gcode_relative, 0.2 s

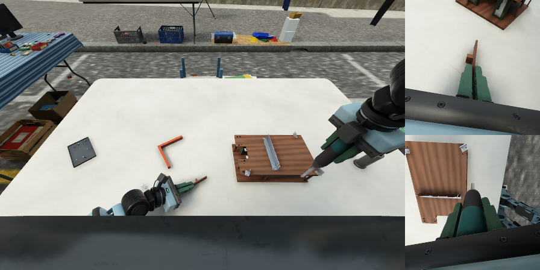R 357 -344 282, 1 -4 -100, -96 -26 0, 32. L 359 50 21, 44 -76 -47, -86 -50 1, 4. Base. Camera 157 0 609, 62 0 -78, 0 -100 0

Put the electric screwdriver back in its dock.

T1 G91 G1 X0.0 Y0.0 Z0.0 A0.0 B0.0 C0.0 S0.4
T2 G91 G1 X0.1 Y-0.1 Z1.0 A0.0 B0.0 C0.0 S0.0
